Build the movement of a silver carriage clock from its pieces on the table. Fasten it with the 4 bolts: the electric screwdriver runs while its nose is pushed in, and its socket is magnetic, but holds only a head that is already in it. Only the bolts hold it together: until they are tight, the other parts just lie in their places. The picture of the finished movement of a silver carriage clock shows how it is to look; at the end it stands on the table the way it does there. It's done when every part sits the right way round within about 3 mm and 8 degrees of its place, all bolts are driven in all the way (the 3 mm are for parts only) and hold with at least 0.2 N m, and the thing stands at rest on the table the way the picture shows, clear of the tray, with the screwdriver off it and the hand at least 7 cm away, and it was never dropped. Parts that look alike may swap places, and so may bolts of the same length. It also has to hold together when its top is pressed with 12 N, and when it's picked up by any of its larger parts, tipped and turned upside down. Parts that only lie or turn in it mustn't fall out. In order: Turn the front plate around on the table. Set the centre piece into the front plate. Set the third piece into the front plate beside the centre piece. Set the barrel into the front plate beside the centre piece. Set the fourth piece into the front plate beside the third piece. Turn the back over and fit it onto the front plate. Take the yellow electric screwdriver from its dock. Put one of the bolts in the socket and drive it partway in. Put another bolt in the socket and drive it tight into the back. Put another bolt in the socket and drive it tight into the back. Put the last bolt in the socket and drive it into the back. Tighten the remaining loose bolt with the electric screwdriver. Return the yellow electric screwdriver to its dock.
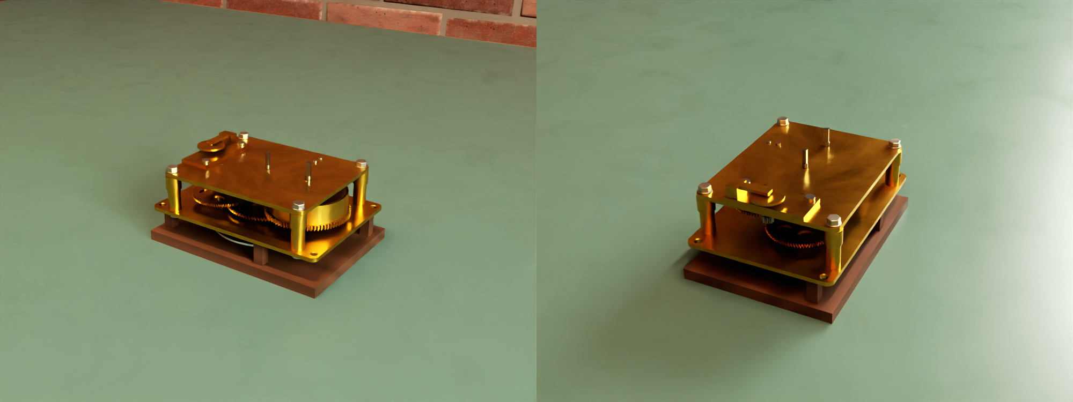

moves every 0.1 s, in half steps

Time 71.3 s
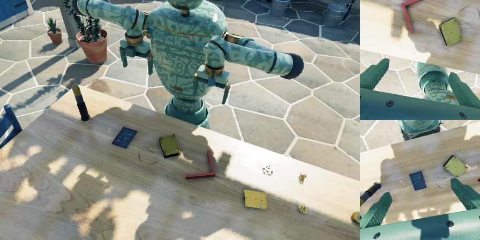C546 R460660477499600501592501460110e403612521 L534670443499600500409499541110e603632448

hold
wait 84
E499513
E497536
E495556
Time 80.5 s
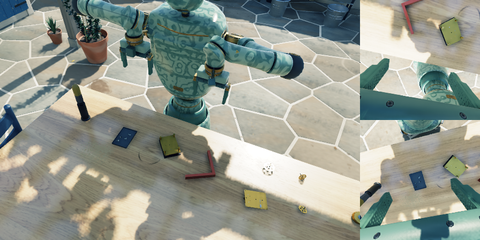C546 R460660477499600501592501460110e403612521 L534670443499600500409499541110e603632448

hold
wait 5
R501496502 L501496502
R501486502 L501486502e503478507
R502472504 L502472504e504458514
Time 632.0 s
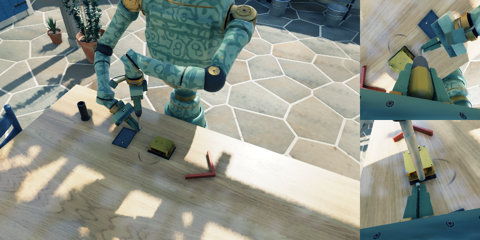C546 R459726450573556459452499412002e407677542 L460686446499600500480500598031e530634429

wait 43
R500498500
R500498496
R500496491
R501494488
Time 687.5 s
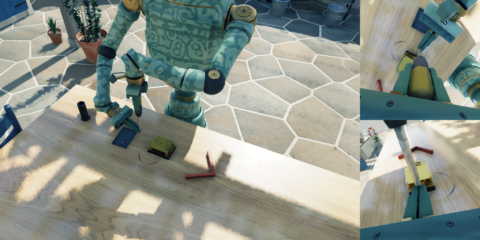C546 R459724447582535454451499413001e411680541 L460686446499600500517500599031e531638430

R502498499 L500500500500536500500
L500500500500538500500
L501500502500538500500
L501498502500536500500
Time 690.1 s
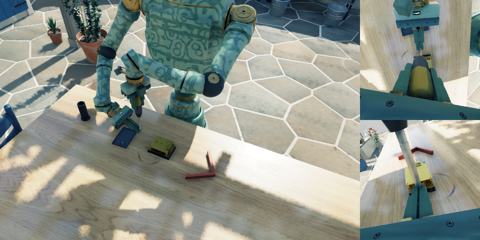C546 R460723446582535454452499413001e411680540 L460686447499600500572501570031e531642432

L501496502501472502500e500500500
L498498501503466501500
L498498501503464501500
L501498502501462502500
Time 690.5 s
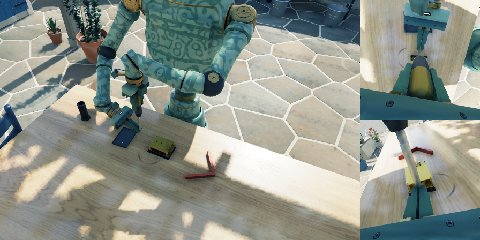C546 R460723446582535454452499413002e411680540 L460686446499600500552501585031e530641432

R501498502 L501496502501462502500
L501496502501462502500
L501498502501464502500
L500498500501464502500
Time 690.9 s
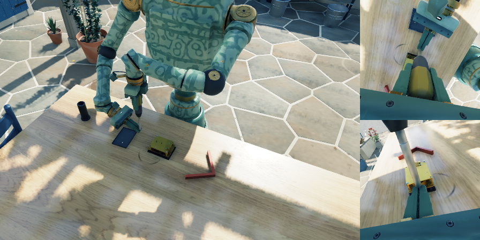C546 R460723447582535454452499413001e411680541 L460686447498600500527501596031e531639431

R500498500 L500496500500464500500
L500496500500462500500
L501498502500464500500e499496498
L503498501500464500500
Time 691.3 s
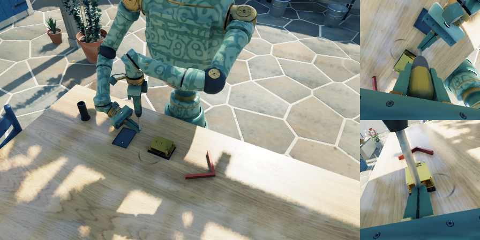C546 R460723447582535454452499412001e411680541 L460686446499600500500500600031e531637430

L501498502500464500500
L500496500500462500500
L501498502500462500500
L501498502500466500500
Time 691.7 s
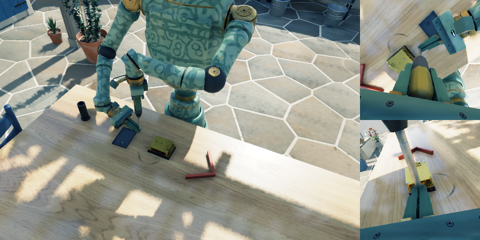C546 R459723447582535454452499412002e411680541 L460686447499600499472500596031e531635429

hold
L502496499502504499500
L503496501500516500500
L501498502500520500500
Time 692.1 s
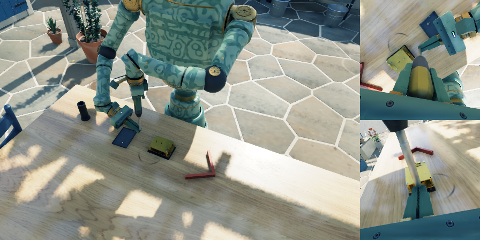C546 R460723447582535454452499413002e411680541 L460686446498600500475500597031e531634429

L501498502499516498500
hold
hold
hold
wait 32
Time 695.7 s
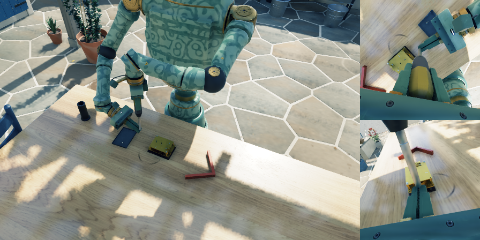C546 R460723447582535454452499413002e411680541 L460686446499600500480500598031e531635429

R501500502500500500514
R501500502500500500512
hold
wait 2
R498498501 L501496502
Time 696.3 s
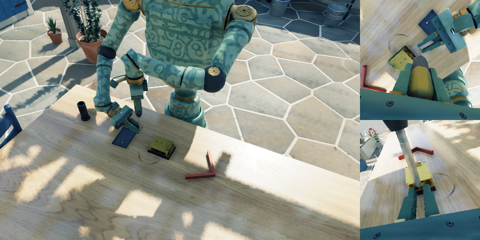C546 R460723447582535454452499413014e411680541 L460686446499600499480500598031e530635429

L501494502
R495498504 L500488500
R495496504 L500484500
R495496504 L502478499501502502500
